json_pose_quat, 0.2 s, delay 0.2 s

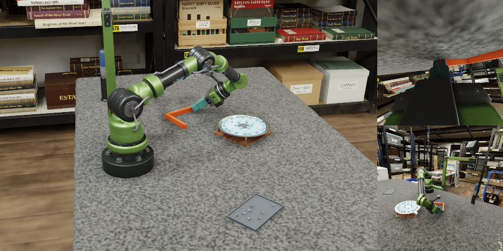R 316 385 781, -71 34 -62, -43 -90 0, 6. Camera -90 -1337 1534, 19 88 -43, 98 -21 1
{"arm": {"position": [0.316, 0.385, 0.781], "rotation": [0.096, -0.878, 0.196, 0.427], "gripper": 0.006}}

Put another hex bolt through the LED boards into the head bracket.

{"arm": {"position": [0.317, 0.384, 0.794], "rotation": [0.095, -0.880, 0.197, 0.423], "gripper": 0.005}}
